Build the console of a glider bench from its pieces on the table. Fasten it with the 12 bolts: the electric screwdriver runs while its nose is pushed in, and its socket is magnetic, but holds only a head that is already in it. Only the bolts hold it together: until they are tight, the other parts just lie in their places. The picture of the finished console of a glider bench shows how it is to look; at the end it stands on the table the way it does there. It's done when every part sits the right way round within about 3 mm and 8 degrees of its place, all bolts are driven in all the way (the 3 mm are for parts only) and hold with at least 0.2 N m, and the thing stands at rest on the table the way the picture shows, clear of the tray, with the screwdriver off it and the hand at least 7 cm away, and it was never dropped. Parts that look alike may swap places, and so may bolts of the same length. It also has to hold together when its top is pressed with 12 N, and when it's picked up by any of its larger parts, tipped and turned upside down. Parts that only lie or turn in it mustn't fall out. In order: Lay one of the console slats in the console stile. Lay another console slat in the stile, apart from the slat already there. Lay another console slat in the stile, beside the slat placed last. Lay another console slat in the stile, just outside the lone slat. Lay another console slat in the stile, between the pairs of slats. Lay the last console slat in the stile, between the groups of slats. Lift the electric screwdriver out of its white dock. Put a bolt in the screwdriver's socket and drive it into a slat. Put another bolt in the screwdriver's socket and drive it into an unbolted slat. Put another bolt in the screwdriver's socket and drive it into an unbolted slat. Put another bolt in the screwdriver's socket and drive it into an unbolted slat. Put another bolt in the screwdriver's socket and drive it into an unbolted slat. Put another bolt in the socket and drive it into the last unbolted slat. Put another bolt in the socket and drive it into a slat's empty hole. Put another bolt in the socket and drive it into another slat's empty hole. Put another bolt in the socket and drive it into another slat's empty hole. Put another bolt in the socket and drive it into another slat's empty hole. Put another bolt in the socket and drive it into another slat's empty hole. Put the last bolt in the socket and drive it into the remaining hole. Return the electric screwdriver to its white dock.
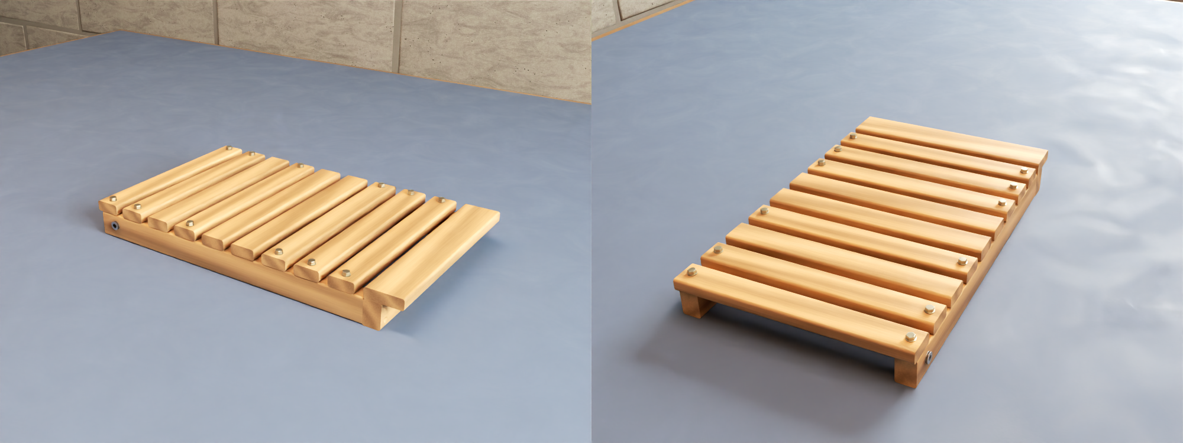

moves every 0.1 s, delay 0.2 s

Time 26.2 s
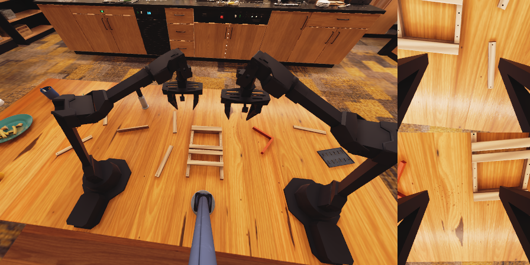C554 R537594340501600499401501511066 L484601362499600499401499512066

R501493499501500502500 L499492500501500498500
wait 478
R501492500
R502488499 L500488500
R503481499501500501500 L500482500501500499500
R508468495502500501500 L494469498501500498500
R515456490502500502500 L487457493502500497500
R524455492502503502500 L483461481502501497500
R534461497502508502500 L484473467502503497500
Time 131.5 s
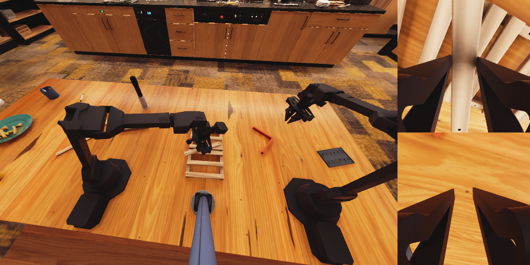C554 R622636371497600499489501599017 L500639331497600500480500598022

R557495480502539500500 L510500461500521498500
R555496478502540500500 L506514469500518499500
R552497476502540499500 L502525481500512500500
R550497474503539499500 L499529494
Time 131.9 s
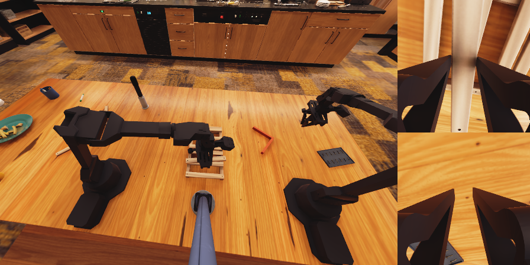C554 R641637365497600500533501594017 L503638317497600500506500600022

R548498472503539499500 L498526502
R546499469502539499500 L499519505
R544501466502539499500 L499513506
R541504463502539499500 L499508505
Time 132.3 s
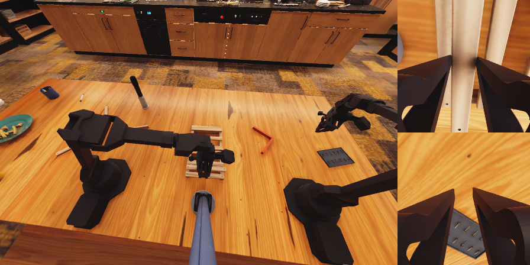C554 R657639356497600500571502571017 L503647312496600500516500599022

R536512464502535499500 L500504504
R527526469501527499500 L500502503
R517535476501516499500
R508537484
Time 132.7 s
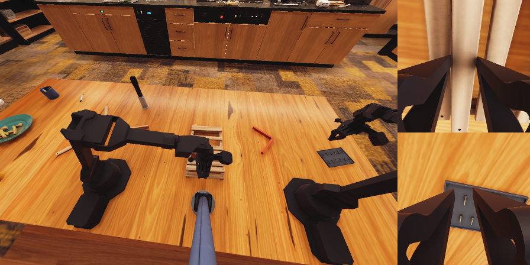C554 R670642345497600500594503533017 L502651314496600500516500599022

R504533488500503500500 L502496502500500498500
R502524491 L503493502
R501517493 L503491502500500497500
R500511495 L503490501
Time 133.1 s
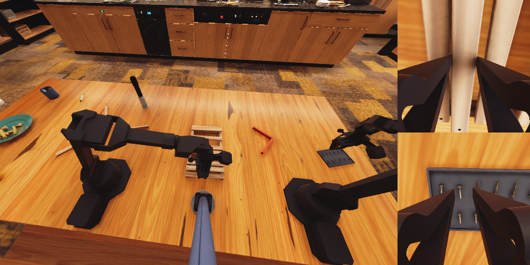C554 R674653338497600501598502520017 L502652314496600500516500599022

R500507497
R500505499
R501503499
hold
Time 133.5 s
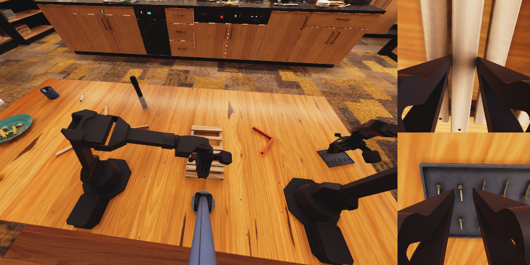C554 R674658336497600501598503520017 L502652314496600500516500599022

R502499501501500499500
R502497502
R502495503
hold
hold
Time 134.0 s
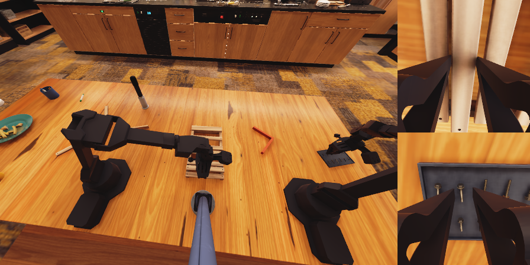C554 R674659335497600501598503520017 L502652314496600500516500599022

R503495504502500498500
R503495504
hold
hold
hold
hold
hold
hold
hold
hold
hold
hold
hold
hold
hold
hold
hold
hold
hold
hold
hold
hold
hold
hold
hold
hold
hold
hold
hold
hold
hold
hold
hold
hold
hold
L504490501
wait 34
L503494501
L502500502500500498500
L501503503500500499500
L500504503
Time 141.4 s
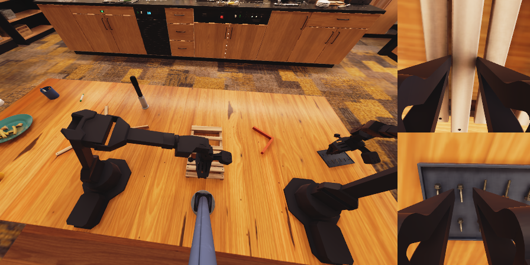C554 R674659336498600501598502520017 L502652314497600500516500599022

L500504503
L500502503
L501501502
L501499502500500499514
